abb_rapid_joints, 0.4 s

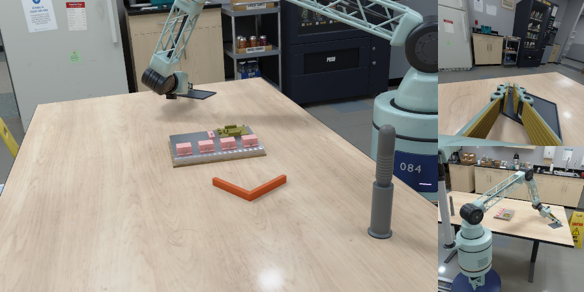R joints 85 63 87 -86 70 -32, -205 -933 27, -92 -20 -34, -21 98 0, 11. Torso joints 5. Base. Camera 1488 56 550, -83 -42 -38, -43 90 -6
MoveAbsJ [84.9,63.0,87.2,-85.6,69.7,-32.1], vmax, fine, tool0;
g_MoveTo 11.4;
Set_torso [5.4];
Set_base [0.0,0.0,0.0];

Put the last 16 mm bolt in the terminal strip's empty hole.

MoveAbsJ [84.9,62.9,87.7,-85.6,69.6,-31.8], vmax, fine, tool0;
Set_base [0.1,0.0,0.0];
